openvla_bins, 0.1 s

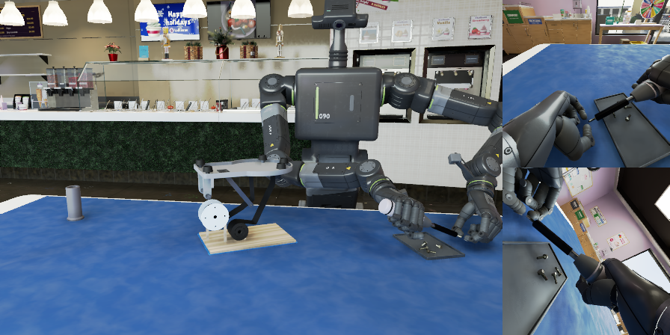R 355 168 905, -16 89 -44, 49 -31 -81, 0, tips 36 65 102, 20 36 72, 6 34 71, -9 29 67, -21 28 66. L 513 178 973, -56 83 5, -19 -19 96, 3, tips 17 -34 106, 18 -60 108, 6 -44 74, -10 -40 66, -21 -39 60. Base. Camera 381, -1 -98 -20

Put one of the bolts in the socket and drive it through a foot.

128 128 128 128 128 128 0 128 128 128 128 128 128 128 128 128 128 128 128 128 128 128 128 128 128 128 128 128 7 128 128 128 128 128 128 128 128 128 128 128 128 128 128 128 128 128 128
